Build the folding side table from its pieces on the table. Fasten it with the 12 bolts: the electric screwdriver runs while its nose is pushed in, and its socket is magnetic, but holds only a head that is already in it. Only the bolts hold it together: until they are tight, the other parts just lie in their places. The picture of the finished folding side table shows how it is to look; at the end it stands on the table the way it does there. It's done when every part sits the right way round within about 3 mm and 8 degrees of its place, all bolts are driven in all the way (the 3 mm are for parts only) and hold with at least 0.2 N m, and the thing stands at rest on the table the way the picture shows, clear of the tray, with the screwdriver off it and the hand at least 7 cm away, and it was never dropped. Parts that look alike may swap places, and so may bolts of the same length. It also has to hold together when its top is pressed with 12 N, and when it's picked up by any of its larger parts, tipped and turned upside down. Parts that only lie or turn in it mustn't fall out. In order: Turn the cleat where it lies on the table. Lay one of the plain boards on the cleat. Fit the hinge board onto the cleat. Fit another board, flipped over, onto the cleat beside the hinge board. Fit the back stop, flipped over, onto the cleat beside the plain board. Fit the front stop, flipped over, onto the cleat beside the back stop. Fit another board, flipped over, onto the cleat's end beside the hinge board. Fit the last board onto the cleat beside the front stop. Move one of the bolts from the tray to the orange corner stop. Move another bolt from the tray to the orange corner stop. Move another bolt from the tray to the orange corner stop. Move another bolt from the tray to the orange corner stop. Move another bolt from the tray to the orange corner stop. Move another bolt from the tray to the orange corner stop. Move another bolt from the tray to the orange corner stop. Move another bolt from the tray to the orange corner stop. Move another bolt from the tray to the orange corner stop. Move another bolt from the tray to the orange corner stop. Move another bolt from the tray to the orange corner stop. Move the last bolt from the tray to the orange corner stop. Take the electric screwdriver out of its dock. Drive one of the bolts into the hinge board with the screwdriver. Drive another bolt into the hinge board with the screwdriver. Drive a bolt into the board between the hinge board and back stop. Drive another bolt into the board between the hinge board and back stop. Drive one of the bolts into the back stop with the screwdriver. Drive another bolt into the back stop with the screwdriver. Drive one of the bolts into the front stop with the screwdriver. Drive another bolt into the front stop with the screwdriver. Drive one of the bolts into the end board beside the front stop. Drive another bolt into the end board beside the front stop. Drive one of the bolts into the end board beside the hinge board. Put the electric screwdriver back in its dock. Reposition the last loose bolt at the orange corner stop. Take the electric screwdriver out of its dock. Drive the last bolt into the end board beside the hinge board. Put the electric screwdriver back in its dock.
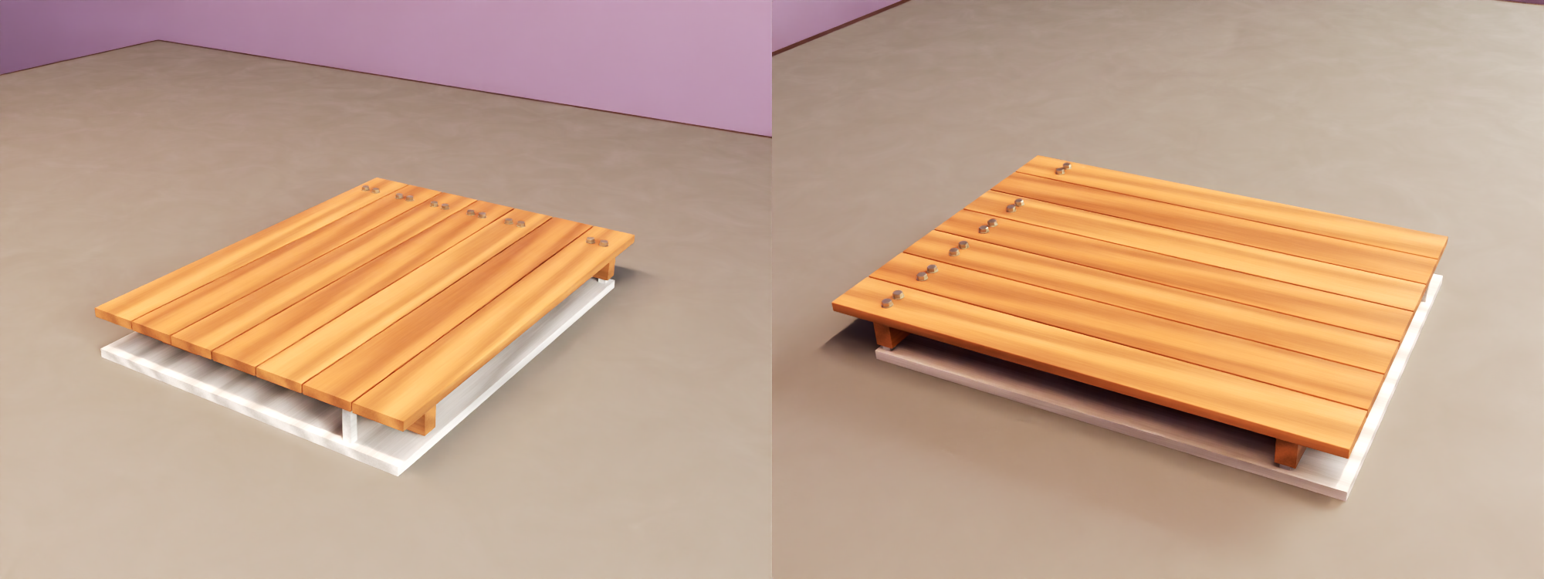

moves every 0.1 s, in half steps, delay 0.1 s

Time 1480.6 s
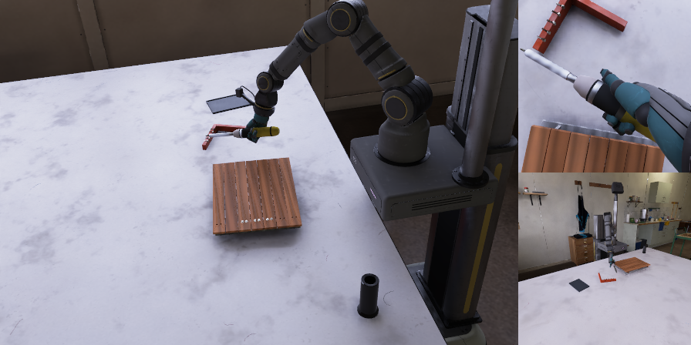C538 R474751610451563440523576561000t557580565i518526564m504524553e546649601

R546474383477514480500
R548474378476514478500
R552470376476514476500
R550466376476514476500
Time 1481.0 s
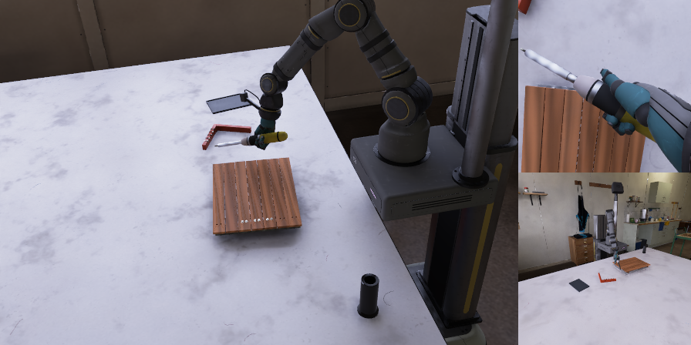C538 R482746590452560436537580547000t557580565i518526564m504524553e550641591

R550464378478514475500
R548464382480514475500
R546464385482512473500
R546464387482512473500
